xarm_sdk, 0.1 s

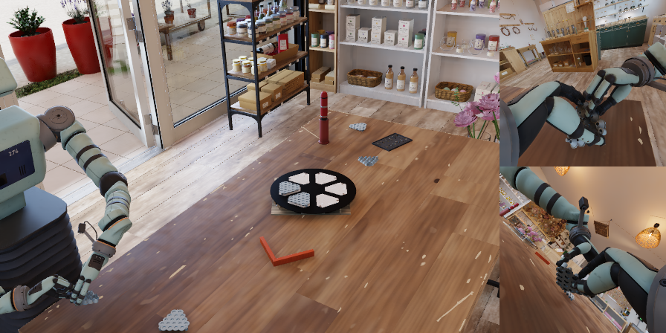R 555 -123 82, 53 61 -60, 41 44 80, 0, tips 13 31 104, 14 44 105, 5 37 56. L 562 -118 87, -39 -41 -82, -65 75 -7, 67, tips 12 3 105, 18 -74 105, 3 -79 105. Base. Camera 1600 -652 1007, -54 69 -48, 81 59 -7
right.set_servo_cartesian([555.5, -123.2, 82.0, 126.6, -1.0, 138.3])
right.set_gripper_position(0)
right.move_thumb(13.2, 31.2, 104.4)
right.move_index(13.9, 43.8, 105.4)
right.move_middle(5.4, 37.2, 56.4)
left.set_servo_cartesian([562.1, -118.2, 86.5, -175.4, -34.5, -141.7])
left.set_gripper_position(709)
left.move_thumb(12.3, 3.4, 104.6)
left.move_index(17.8, -74.1, 105.2)
left.move_middle(2.9, -78.9, 104.9)
base.move(0.0, 0.0, 0.0)

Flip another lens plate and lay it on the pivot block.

right.set_servo_cartesian([555.3, -123.1, 82.0, 126.6, -1.0, 138.3])
right.move_thumb(13.7, 36.0, 103.2)
right.move_index(14.7, 39.7, 104.1)
right.move_middle(5.4, 36.7, 56.5)
left.set_servo_cartesian([562.2, -118.2, 86.7, -175.4, -34.5, -141.7])
left.set_gripper_position(552)
left.move_thumb(11.8, -0.7, 104.4)
left.move_index(17.6, -73.9, 105.2)
left.move_middle(3.9, -77.0, 105.0)
base.move(0.0, -0.1, 0.0)
